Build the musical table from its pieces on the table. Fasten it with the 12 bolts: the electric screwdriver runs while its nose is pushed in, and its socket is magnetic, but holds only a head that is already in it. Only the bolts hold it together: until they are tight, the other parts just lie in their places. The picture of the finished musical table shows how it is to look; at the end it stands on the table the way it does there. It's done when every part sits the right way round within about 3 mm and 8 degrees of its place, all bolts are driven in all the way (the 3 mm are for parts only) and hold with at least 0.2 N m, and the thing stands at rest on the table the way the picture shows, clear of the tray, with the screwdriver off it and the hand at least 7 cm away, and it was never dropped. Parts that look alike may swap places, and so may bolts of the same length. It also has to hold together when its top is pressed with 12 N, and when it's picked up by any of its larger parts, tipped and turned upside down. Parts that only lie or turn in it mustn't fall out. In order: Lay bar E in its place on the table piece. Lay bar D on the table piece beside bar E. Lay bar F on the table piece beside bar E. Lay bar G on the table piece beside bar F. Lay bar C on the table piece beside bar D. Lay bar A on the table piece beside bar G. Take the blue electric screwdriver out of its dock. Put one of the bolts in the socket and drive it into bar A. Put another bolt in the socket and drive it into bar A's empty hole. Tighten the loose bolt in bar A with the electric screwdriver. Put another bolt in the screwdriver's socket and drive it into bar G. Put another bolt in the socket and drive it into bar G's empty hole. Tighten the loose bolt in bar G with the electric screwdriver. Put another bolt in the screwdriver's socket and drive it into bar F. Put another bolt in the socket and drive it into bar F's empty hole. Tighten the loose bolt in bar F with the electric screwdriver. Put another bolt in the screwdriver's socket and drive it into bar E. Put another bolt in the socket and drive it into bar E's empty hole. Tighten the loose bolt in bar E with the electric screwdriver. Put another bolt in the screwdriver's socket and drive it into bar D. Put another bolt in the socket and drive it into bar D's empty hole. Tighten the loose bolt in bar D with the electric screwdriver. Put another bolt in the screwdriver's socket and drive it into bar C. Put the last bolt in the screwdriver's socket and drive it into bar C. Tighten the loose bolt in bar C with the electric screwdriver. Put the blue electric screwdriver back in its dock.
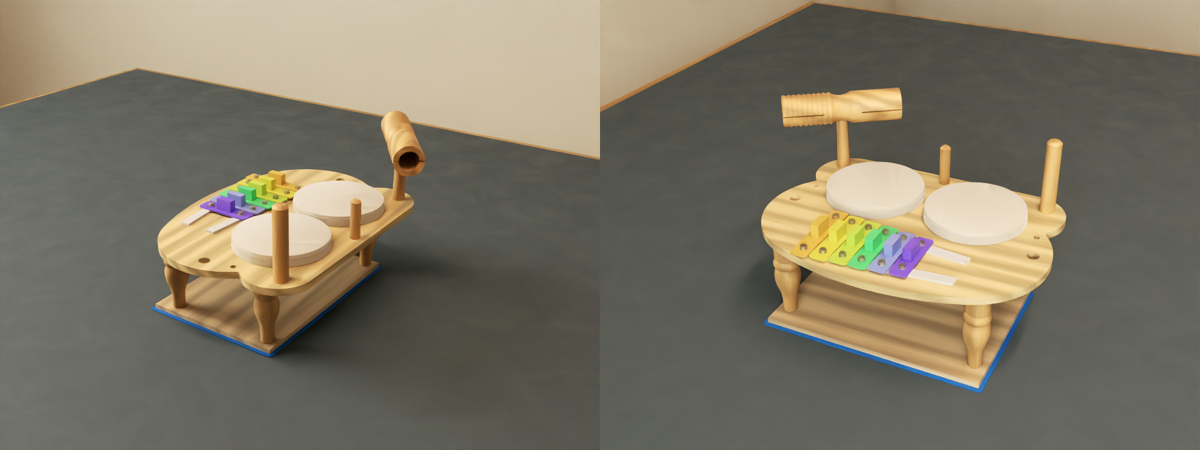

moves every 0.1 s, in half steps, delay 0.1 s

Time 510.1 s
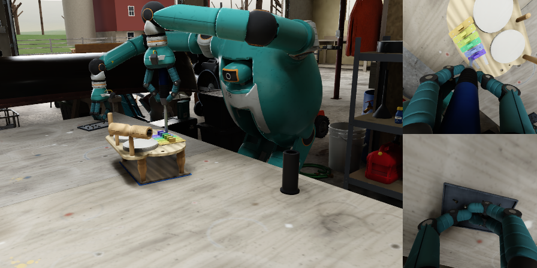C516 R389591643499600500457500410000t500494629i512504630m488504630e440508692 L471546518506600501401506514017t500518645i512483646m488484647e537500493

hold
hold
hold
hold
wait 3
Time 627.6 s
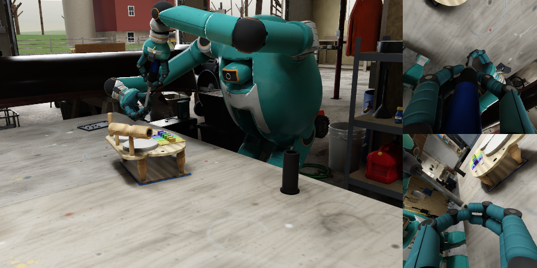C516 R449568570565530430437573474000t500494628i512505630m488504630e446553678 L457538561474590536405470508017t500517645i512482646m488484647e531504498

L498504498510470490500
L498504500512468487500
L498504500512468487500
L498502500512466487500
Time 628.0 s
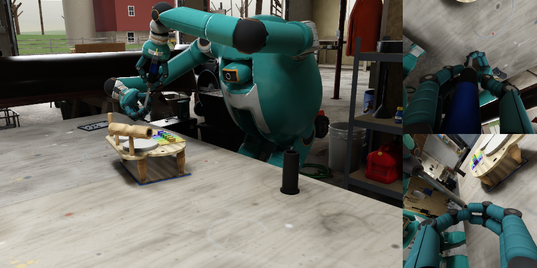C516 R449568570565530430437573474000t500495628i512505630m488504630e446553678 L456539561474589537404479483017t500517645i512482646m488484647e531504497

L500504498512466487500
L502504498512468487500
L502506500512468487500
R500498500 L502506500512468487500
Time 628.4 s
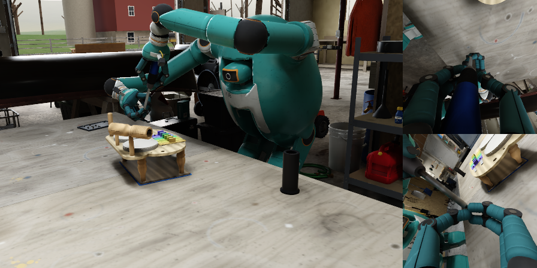C516 R449568570565530430437573474000t500495628i512505630m488504630e446553678 L456540560473588538409489460017t500517645i512482646m488484647e533505496

L504504497510474490500
L504502497505486495500
hold
L500500502
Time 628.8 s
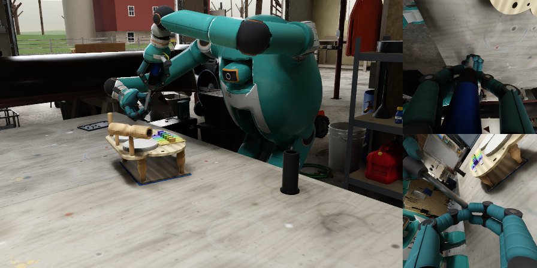C516 R449568570565530430437573474000t500495628i512505630m488504630e446553678 L457541560472588539416497446017t500517645i512482646m488484647e534505496

L501500504
L499498504
L496498503
L494498501
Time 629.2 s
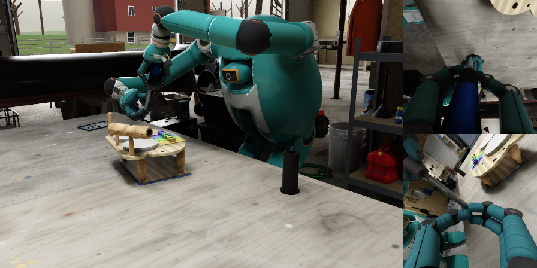C516 R449568570565530430437573474000t500495628i512505630m488504630e446553678 L457541560472588538416497446017t500517645i512482646m488484647e533505496

L496500499
L497500496
L501502496
L504502497
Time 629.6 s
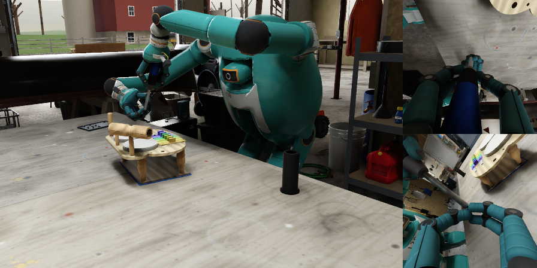C516 R449568570564530430437573474000t500495628i512506630m488504630e446553678 L456541560472588539415497447017t500517645i512482646m488484647e533505496

L504502501500500500500
L505500503
L501498506
L497498507
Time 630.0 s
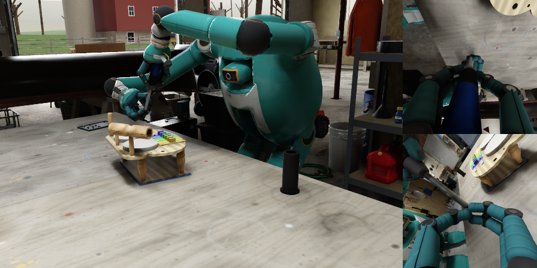C516 R449568570565530430437573474000t500495628i512506630m488504630e446553678 L457541560472588539416497446017t500518645i512482646m488484647e534505496

L497498505
L496498501
L496500499498506502500
L498500498493520507500
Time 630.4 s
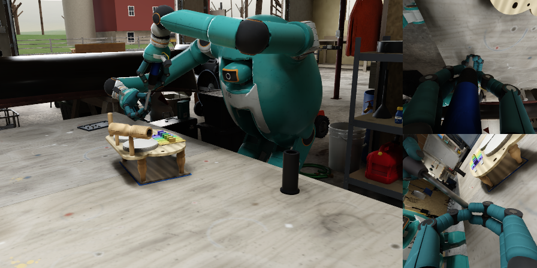C516 R449568571564530430437573474000t500495628i512506630m488504630e446553678 L456541560472588538415497447017t500517645i512482646m488484647e533505496

L500500500490530512500
L500500502489534514500
L501500504489534514500
L500498502488532513500
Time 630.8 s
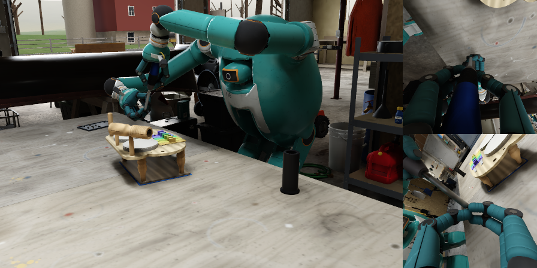C516 R449568570565530430437573474000t500495628i512506630m488504630e446553678 L456541560473589538406484471017t500517645i512482646m488484647e532505497

L500498502488532513500
L500500502489534514500
L500500502489534514500
L498500502488532513500
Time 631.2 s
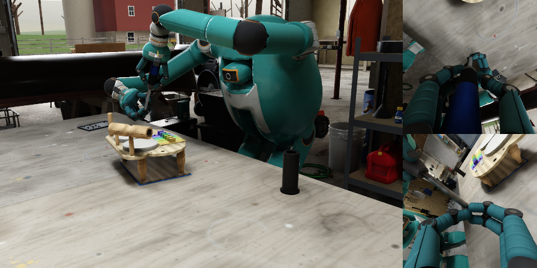C516 R449568570565530430437573474000t500495628i512506630m488504630e446553678 L457541560474589536404473497017t500517645i512482646m488484647e532505497

L498498502488532513500
L500498502488532513500
L500500502489532514500
L500500502489534514500
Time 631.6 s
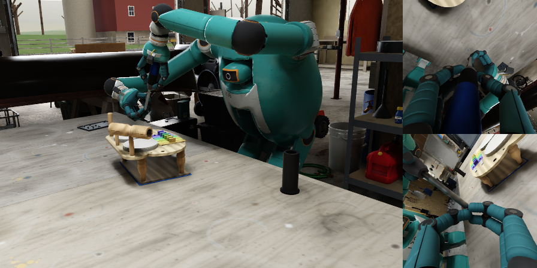C516 R449568570565530430437573474000t500495628i512506630m488504630e446553678 L457541561474590535408466520017t500517645i512482646m488484647e531505498

L500500502488534513500
L500498502488532513500
L500500502488532513500
L500500502488534513500
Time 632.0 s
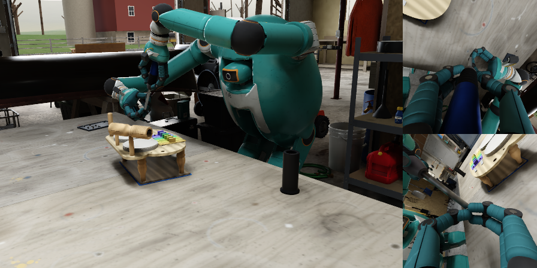C516 R449568570565530430437573474000t500495628i512505630m488504630e446553678 L457541561474591533422460548017t500517645i512482646m488484647e530505498

L500500502490528512500
hold
Li500526487
hold
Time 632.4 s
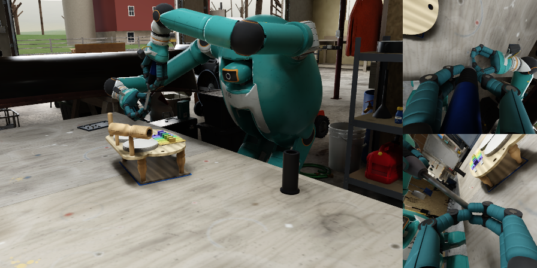C516 R449568570565530430437573474000t500495628i512505630m488504630e446553678 L457541561473591532431459559017t500517645i512482646m488484647e530505498

hold
Le495524505
hold
hold
hold
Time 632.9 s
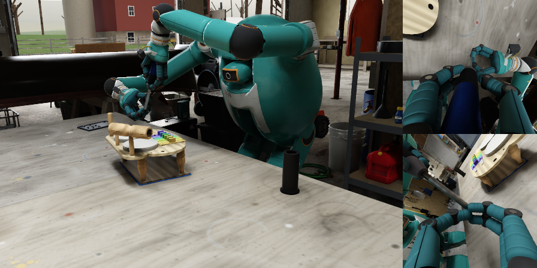C516 R449568570565530430437573474000t500495628i512505630m488504630e446553678 L457541561473591532431459559017t500517645i512482646m488484647e530508499

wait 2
L500498500
L500496500
L502494500
L504490497
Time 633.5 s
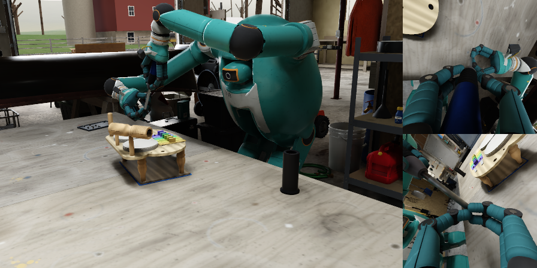C516 R449568570565530430437573473000t500495628i512505630m488504630e446553678 L457540561473591532431459559017t500517645i512482646m488484647e530508499

L505486495
L507484495502500502500
Ri500499500 L507486495
L505490495
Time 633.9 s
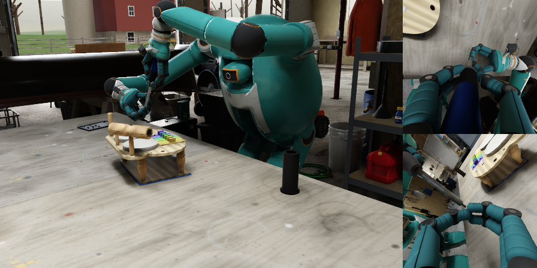C516 R449568570565530430437573474000t500495628i512504629m488504630e446553678 L458538560473590533431458559017t500517645i512482646m488484647e531507498

hold
hold
hold
hold
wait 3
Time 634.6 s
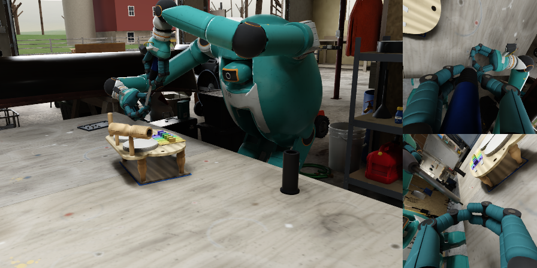C516 R449568570565530430437573474000t500495628i512504629m488504630e446553678 L458537560473590533431458559017t500517645i512482646m488484647e531507498

hold
hold
hold
hold
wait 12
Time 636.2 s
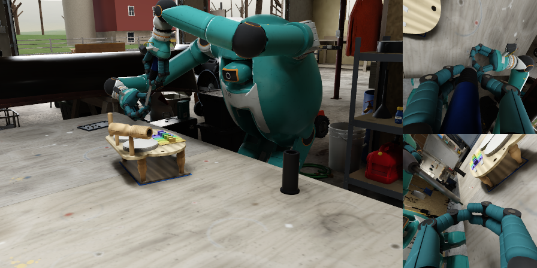C516 R449568570565530430437573474000t500495628i512504629m488504630e446553678 L458537560473590533431458559017t500517645i512482646m488484647e531507498

hold
hold
hold
hold
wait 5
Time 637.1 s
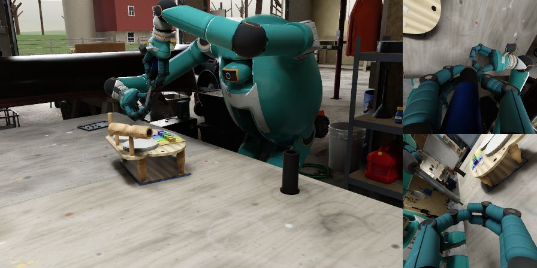C516 R449568570565530430437573474000t500495628i512504629m488504630e446553678 L458537560473590533431458559017t500517645i512482646m488484647e531507498

hold
hold
hold
hold
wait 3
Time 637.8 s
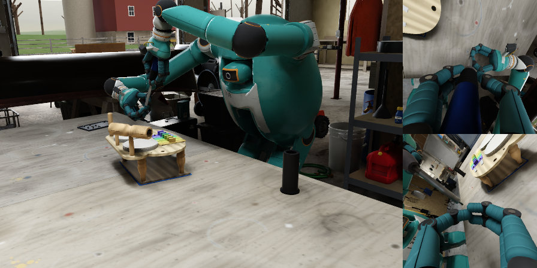C516 R449568570565530430437573474000t500495628i512504629m488504630e446553678 L458537560473590533431458559017t500517645i512482646m488484647e531507498

hold
hold
hold
hold
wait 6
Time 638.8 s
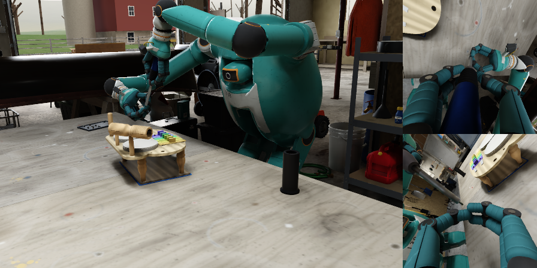C516 R449568570565530430437573474000t500495628i512504629m488504630e446553678 L458537560473590533431458559017t500517645i512482646m488484647e531507498

hold
hold
hold
hold
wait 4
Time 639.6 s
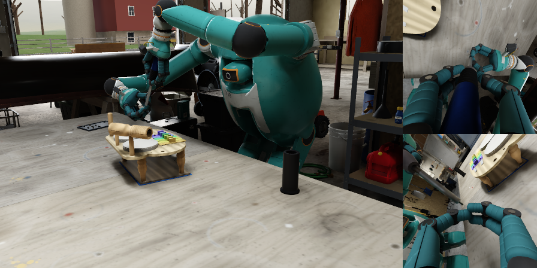C516 R449568570565530430437573474000t500495628i512504629m488504630e446553678 L458537560473590533431458559017t500517645i512482646m488484647e531507498

hold
hold
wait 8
L502498500
L502496498
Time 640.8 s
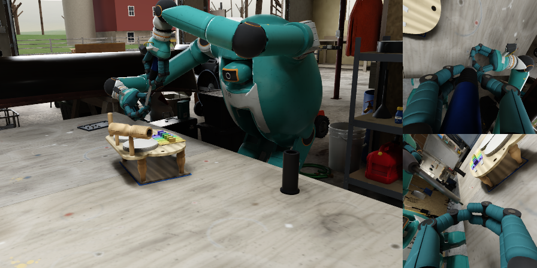C516 R449568570565530430437573474000t500495628i512504629m488504630e446553678 L459537560473590533431458559017t500517645i512482646m488484647e531507497

L503494493500498498500m500518493
L505494483499494494500
R496500503 L509496474498492490500
R487498515500500502500 L513500465496488489500
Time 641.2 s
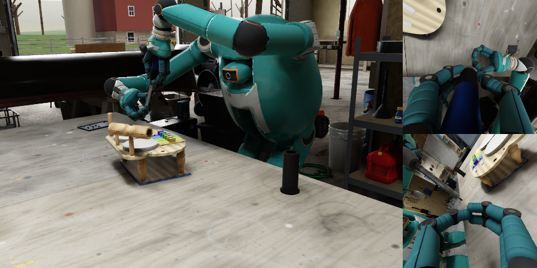C516 R449568571565530430437573474000t500495628i512504629m488504630e446553678 L460536556475592531427461557017t500517645i512482646m488484647e532506497

R475494527501498504500 L516500458493486487500
R462498544506498509500 L516500458493486487500
R450504557510498518500 L516500456495486487500
R441508565515496526500 L516500456495486485500
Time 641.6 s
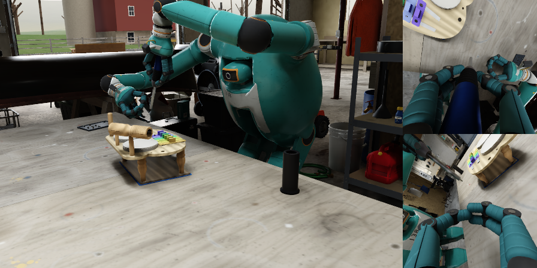C516 R441568580563538432432569476000t500495628i512504629m488504630e445548682 L463537547481595525418471550017t500517645i512482646m488484647e535504495

R438512567518494529500 L514498456493486487500
R436516568518494531500 L514500458491484487500
R436520568521494533500 L514500458491484487500
R436518570521492533500 L514500458493486487500
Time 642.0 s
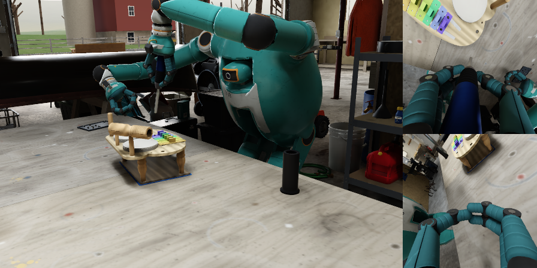C516 R425573597552563443417553482000t500495628i512504629m488504630e443538687 L467537536489598517410483540017t500517645i512482646m488484647e537501494

R437514572521490533500 L514500458494486489500
R437512572520490531500 L517500460492484489500
R437514572522492530500 L517500462489484488500
R436516570522490530500 L517502460489484488500
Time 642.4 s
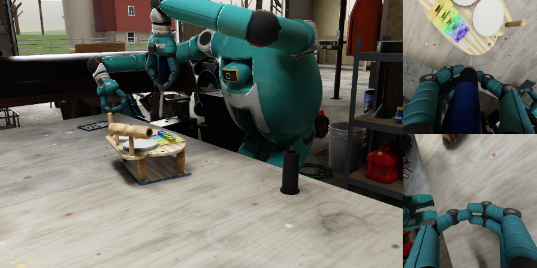C516 R413576611541580456409537483000t500495628i512504629m488504630e442529690 L470538528495599511405492531017t500517645i512482646m488484647e539499492

R434514568522490530500 L516504456492484489500
R436514568524490528500 L516504456492486489500
R436516568524490528500 L515504460490486490500e509484496
R436520568524488528500 L510508469490486492500e508480498
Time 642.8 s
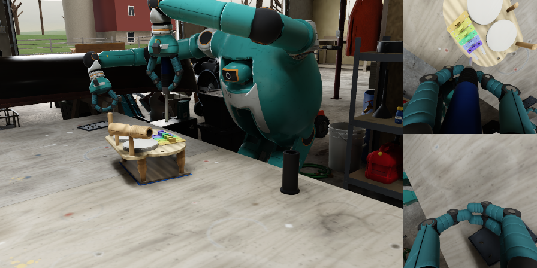C516 R396580629523594476404518480000t500495628i512504629m488504630e441524690 L474539517503600503402502519017t500517645i512482646m488484647e541497491

R436520570524488528500 L508514478493490493500
R436520570524488528500 L504516487497494496500e504496499
R436526570525488526500 L501522496
R446522558521490522500 L498514500
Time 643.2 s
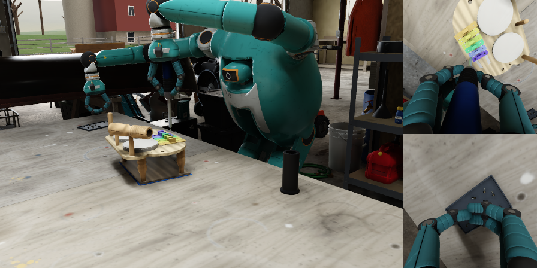C516 R383584643507599493404505474000t500495628i512504629m488504630e440522690 L475543515505600502401505515017t500517645i512482646m488484647e542496491

R464522544515494515500 L500508502
R481520526510496508500 L500502502
R496516509
R502508500500500502500
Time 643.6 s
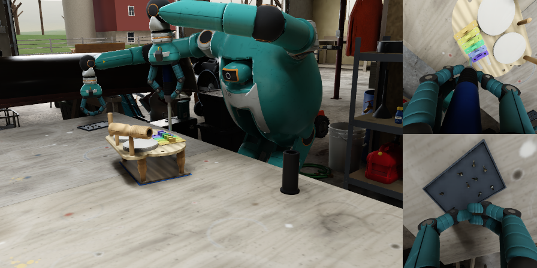C516 R378588650500600501405501470000t500495628i512504629m488504630e440523690 L475544515505600502401505515017t500517645i512482646m488484647e542497491

hold
hold
hold
hold
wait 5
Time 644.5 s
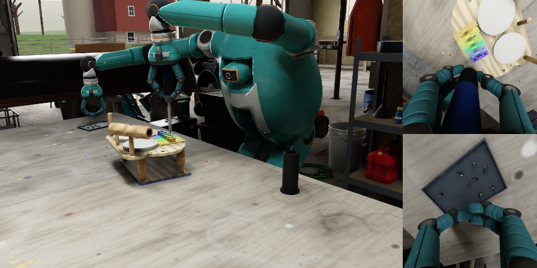C516 R378589649500600501404500470000t500495628i512504629m488504630e440523690 L475544515505600502401505515017t500517645i512482646m488484647e542497491

hold
hold
hold
hold
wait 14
